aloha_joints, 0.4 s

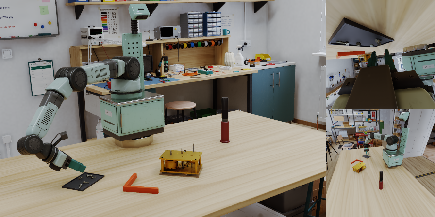R joints 63 84 4 51 19 95 21, 294 -398 53, 0 81 -58, -100 -1 0, 24. Camera 1736 -913 624, -82 52 -23, 54 84 -4
[1.108, 1.460, 0.068, 0.892, 0.333, 1.664, 0.368, 0.25]

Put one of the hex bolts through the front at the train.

[1.094, 1.467, 0.070, 0.931, 0.330, 1.620, 0.355, 0.18]
